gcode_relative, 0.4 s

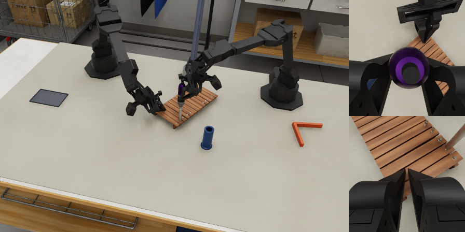R 343 -74 35, -32 56 -77, 86 50 0, 4. L 385 9 161, 11 -42 -90, -97 -26 0, 30. Camera 1261 138 887, -72 -12 -69, -21 98 4

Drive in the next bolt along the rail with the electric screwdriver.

T2 G91 G1 X0.0 Y0.0 Z0.0 A0.0 B0.0 C0.0 S25.1
